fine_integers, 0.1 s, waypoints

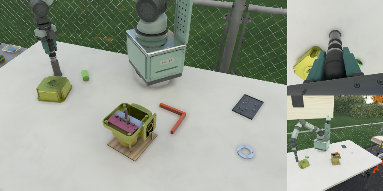R 470 -241 157, 0 0 -100, -87 -50 0, 35. Camera 514 995 810, -32 -69 -65, -91 42 0
47028,-24108,15747,27173,-15708,-46,3529

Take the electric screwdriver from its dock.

47028,-24109,18747,27259,-15544,77,26
